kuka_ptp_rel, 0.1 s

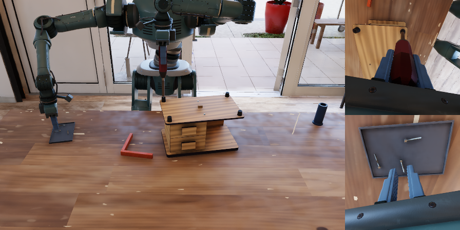R joints 71 76 -104 91 -96 58 -95, 385 -469 39, 0 0 -100, 93 37 0, 18. L joints 106 20 -85 102 -73 97 -6, 388 20 354, 0 0 -100, -100 0 0, 31. Torso joints 425. Base. Camera 1442 70 753, -85 -1 -53, -2 100 0

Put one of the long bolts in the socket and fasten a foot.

L: PTP_REL {A1 0.01, A2 -0.06, A3 0.00, A4 0.00, A5 0.01, A6 -0.01, A7 0.06}
L: GRIP(0.0)
